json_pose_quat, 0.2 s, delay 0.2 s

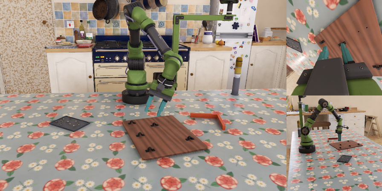R 357 44 73, -11 -34 -94, 18 92 -35, 44. Camera 1259 -83 433, -95 9 -31, 9 100 1
{"arm": {"position": [0.357, 0.044, 0.073], "rotation": [0.036, -0.098, -0.979, 0.176], "gripper": 0.044}}

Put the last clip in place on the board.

{"arm": {"position": [0.356, 0.047, 0.071], "rotation": [0.009, 0.096, -0.995, 0.017]}}
